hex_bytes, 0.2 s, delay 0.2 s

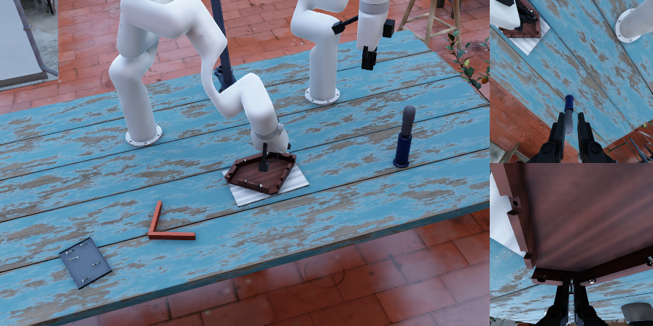R 16 1051 1222, 15 91 39, -95 2 30, 6. L 289 775 1269, 0 100 0, 43 0 90, 17. Camera 1113, -5 67 74, 100 7 0

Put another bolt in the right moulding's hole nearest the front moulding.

8097FD81C800800800FF4800800800800800800CE1
